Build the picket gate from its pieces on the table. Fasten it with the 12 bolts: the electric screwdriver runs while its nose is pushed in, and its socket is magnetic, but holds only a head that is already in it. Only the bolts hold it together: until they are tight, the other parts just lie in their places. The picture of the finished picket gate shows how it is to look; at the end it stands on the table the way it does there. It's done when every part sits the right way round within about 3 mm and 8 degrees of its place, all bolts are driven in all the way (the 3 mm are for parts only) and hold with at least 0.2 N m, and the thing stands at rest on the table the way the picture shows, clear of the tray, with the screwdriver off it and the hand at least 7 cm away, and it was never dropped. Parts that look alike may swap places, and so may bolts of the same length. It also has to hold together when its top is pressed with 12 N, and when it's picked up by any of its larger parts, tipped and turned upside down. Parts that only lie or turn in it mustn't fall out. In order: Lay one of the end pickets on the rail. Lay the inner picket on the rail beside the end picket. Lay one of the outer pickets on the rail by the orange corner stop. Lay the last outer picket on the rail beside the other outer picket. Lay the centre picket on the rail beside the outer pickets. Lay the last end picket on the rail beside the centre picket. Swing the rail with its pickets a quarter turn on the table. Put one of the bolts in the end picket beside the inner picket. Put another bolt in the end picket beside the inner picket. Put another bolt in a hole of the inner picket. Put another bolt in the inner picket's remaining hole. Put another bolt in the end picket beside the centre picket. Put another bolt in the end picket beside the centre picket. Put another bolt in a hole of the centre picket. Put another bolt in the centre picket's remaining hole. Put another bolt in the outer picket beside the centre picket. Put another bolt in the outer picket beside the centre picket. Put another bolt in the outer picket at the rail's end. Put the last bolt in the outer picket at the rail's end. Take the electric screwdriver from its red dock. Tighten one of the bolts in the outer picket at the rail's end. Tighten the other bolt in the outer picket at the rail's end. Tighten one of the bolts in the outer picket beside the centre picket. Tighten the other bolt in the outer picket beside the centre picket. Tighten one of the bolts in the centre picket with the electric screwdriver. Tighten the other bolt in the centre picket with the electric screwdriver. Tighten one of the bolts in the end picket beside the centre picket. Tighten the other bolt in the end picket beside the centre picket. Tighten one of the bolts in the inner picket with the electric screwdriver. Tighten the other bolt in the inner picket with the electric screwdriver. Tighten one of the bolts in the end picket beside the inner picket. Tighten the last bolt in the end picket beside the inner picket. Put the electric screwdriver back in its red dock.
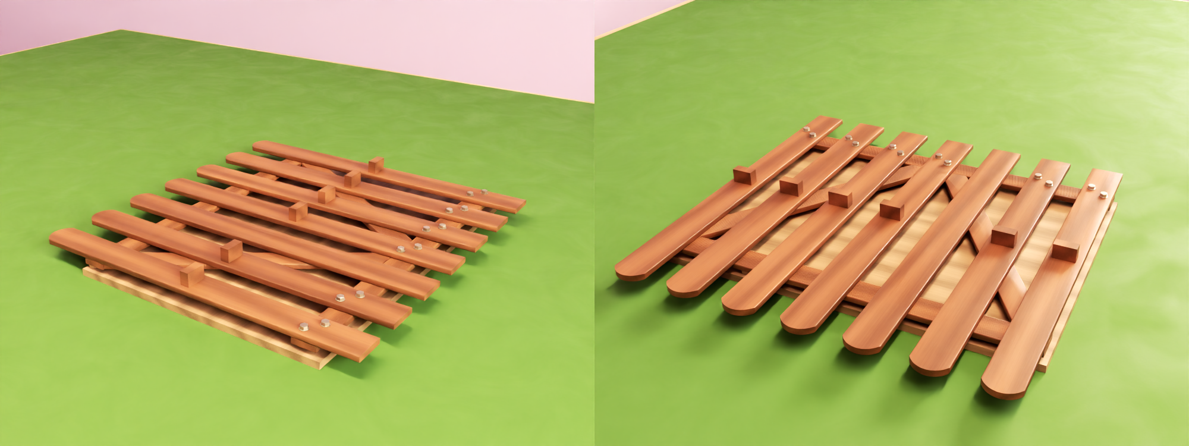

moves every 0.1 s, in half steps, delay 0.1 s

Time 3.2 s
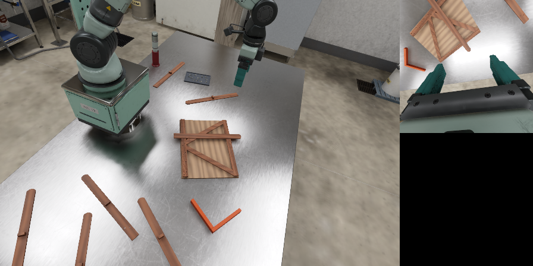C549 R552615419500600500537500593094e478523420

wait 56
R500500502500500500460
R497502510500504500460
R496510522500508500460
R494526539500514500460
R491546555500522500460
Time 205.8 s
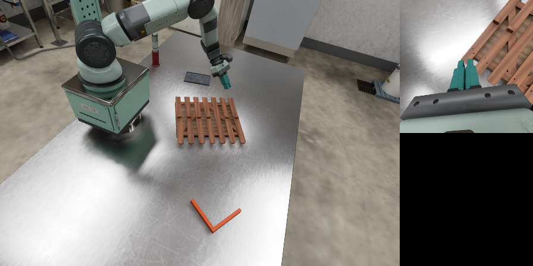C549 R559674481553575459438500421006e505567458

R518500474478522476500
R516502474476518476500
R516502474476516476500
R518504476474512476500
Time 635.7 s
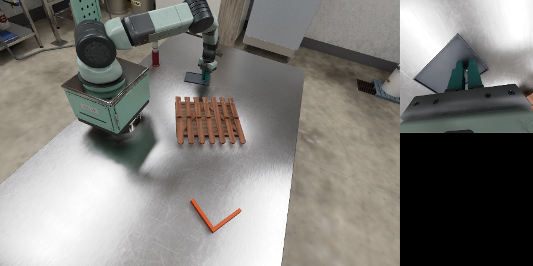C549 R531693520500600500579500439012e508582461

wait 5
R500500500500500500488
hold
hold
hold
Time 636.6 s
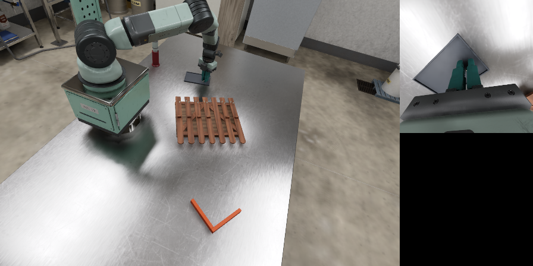C549 R531693519500600500579500439007e508582461

hold
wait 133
Re509514487
Re514522481
R502494500e510514481
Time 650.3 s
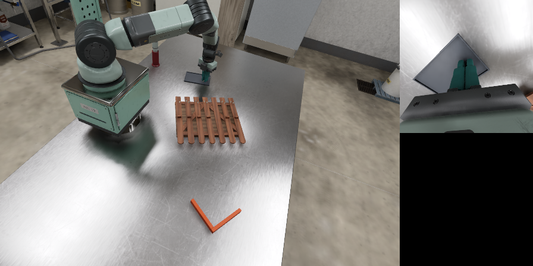C549 R531693519500600500579500439006e509583460

R500484500
R498474496500504500500
R497470494500510500500
R497470486500520500500
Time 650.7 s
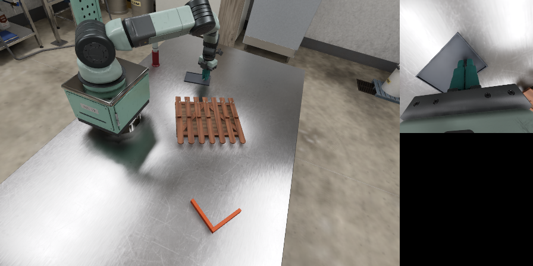C549 R531689519501600500578500437006e510582457

R494476480500528500500
R493480475500536500500
R491484473500538500500e491460491
R489486471502538498500
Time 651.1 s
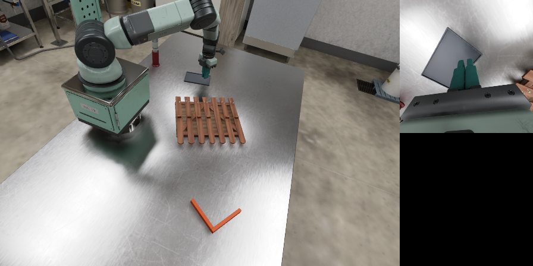C549 R530684515501600500562500422006e509575455

R487488473502538498500
R487490471502540496500
R487490471502538496500
R485488469501536494500
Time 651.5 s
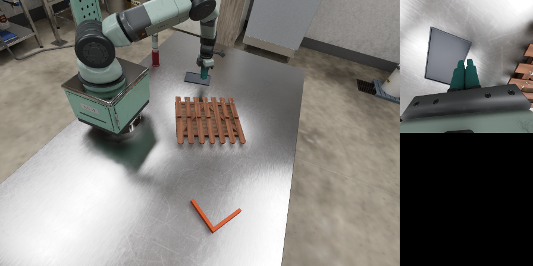C549 R527682509504600501538500407006e507567453

R487488467501536492500
R485490467501538490500
R483490466501536490500
R482490464501536488500
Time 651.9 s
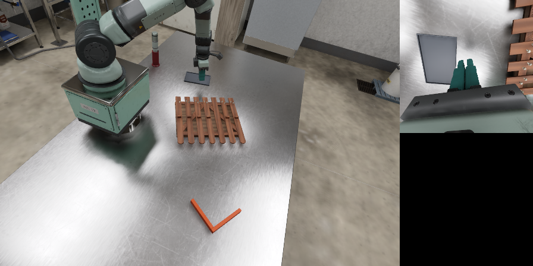C549 R524680502510599501512500401006e502557455

R483490466501536488500
R481492466499536486500
R479490466496536484500
R476490464494534482500
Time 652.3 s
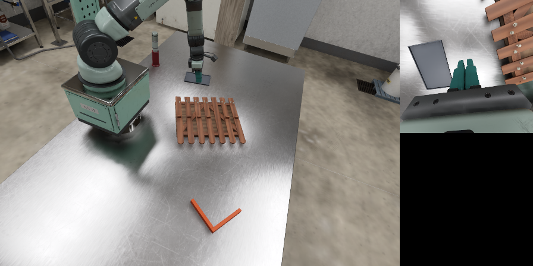C549 R520678495519598497486500401006e492548462

R476492464494534480500e414482581
R476494464492532479500
R476492464490530477500
R476492464487530475500
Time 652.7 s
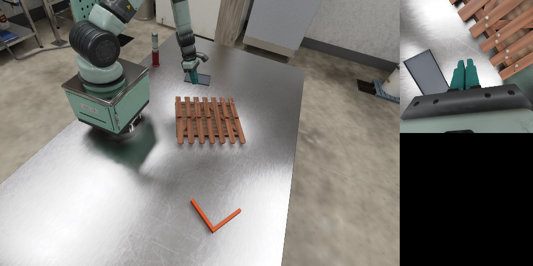C549 R516676487531594487463500407006e475544477

R477492466487528473500
R477492468485526473500
R477494466483522474500
R477498466481520474500
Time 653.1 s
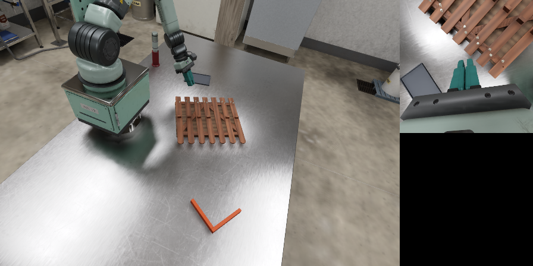C549 R511674480544585471445500416006e457548492

R475500468479518472500
R473500469477518472500
R473500471475514472500
R475500470475512472500
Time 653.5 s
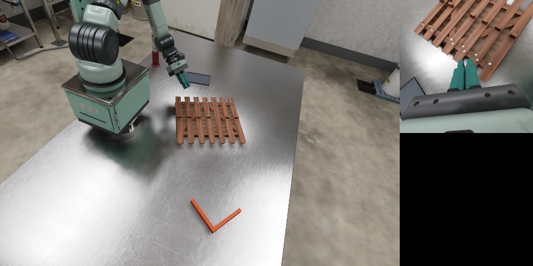C549 R505674473555569453435500424006e445556501

R475502474475510472500e475554529
R475504474473510473500e488556525
R474508476473508474500e500562522
R476510476473504474500e506564520
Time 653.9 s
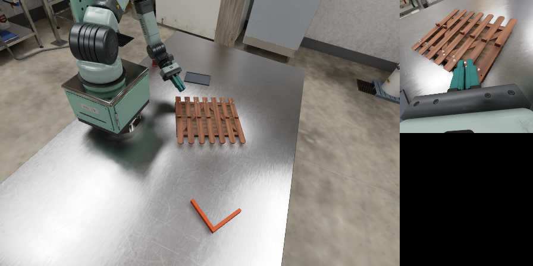C549 R500675468563547438430500429006e439568507

R478510478473502474500e508568517
R482514482478502478500
R486522485484502483500
R493526491489500491500
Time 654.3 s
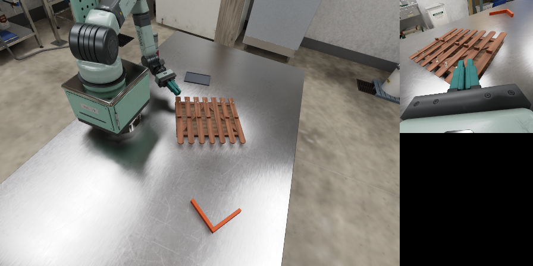C549 R496677463568524430428500430006e439582511

R498524496496500496500
R500518498
hold
hold
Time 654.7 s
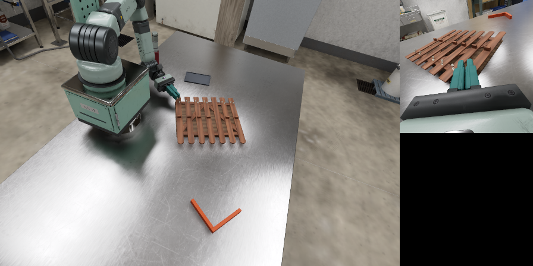C549 R495682462568520430428500431006e438590512

hold
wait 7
R500502500
R502504502
R502504502
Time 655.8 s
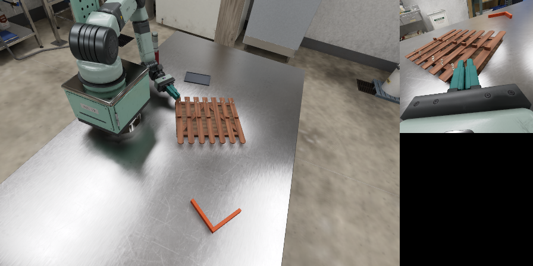C549 R495682462568520430428500430006e438590512

R500504500
R500504500
R500506500
R500506500
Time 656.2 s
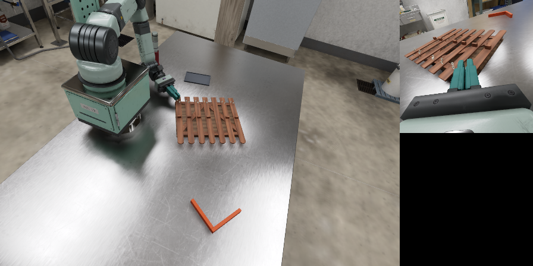C549 R495683463568520430428500430006e438591512

hold
R500504500
hold
R500504500
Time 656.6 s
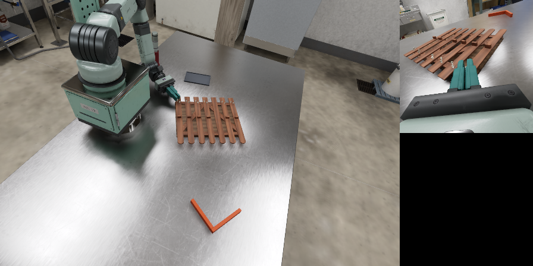C549 R495684463568520430428500430006e438592513

hold
hold
hold
R500502500
hold
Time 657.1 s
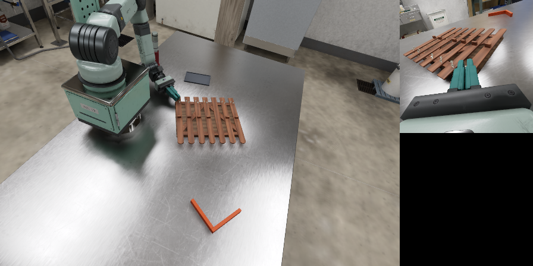C549 R495684463568520430428500430006e438593513

R500502500
R500502500
R500504500
R500504500
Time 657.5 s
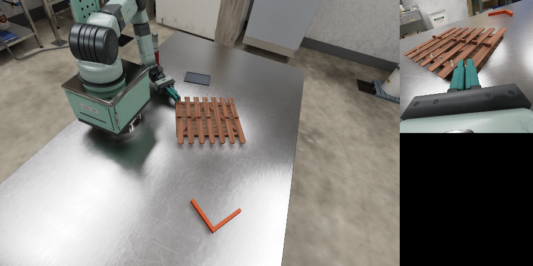C549 R495685463568520430428500430006e438593513

hold
R500502500
R500502500
R500502500
hold
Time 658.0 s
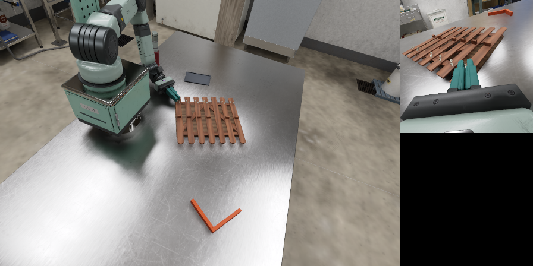C549 R495685463568520430428500431006e439594513

hold
hold
Re551492491
hold
hold
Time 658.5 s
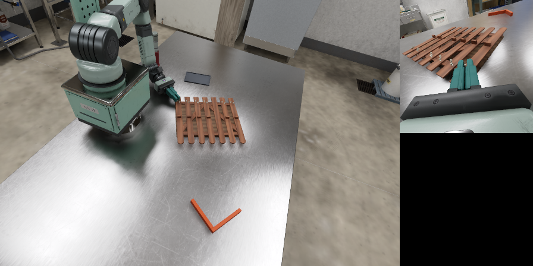C549 R495685463568520429428500431006e442593512

hold
hold
hold
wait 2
R502500500500500500514
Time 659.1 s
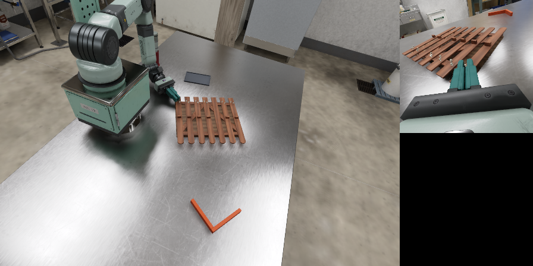C549 R495685463568520430428500431006e445593511

R502500500500500500506
hold
hold
hold
